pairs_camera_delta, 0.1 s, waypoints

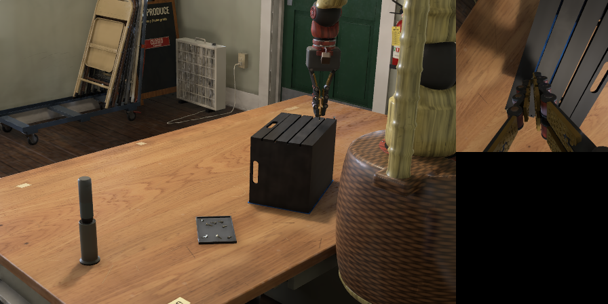R 266 -124 1896, -1 94 33, -100 -2 1, 4. Base. Camera 778, 1 -94 -34

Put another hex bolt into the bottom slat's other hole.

position x=+20 y=-9 z=+44 rotation rx=+0.6 ry=-9.7 rz=-4.0 grip=-4 | base forward=+0 left=+1 turn_left=+0.0
